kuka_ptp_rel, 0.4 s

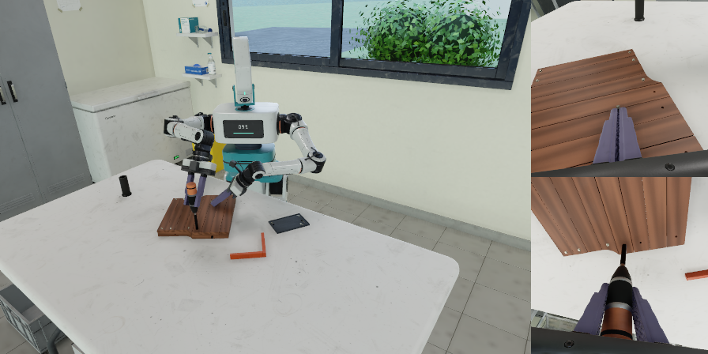R joints 106 10 -97 59 -104 80 -115, 696 -105 157, 52 -14 -84, 26 96 0, 36. L joints 70 26 -71 87 -79 57 -40, 498 -78 47, -1 -77 -64, -100 0 1, 2. Torso joints 202. Base. Camera 1914 384 875, -89 -14 -44, -14 99 -4

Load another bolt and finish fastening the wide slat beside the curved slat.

R: PTP_REL {A1 0.59, A2 -0.06, A3 0.28, A4 -0.23, A5 0.36, A6 0.53, A7 -0.39}
R: GRIP(0.0)
L: PTP_REL {A1 0.02, A2 0.03, A3 0.00, A4 0.09, A5 -0.03, A6 -0.01, A7 0.07}
L: GRIP(0.3)
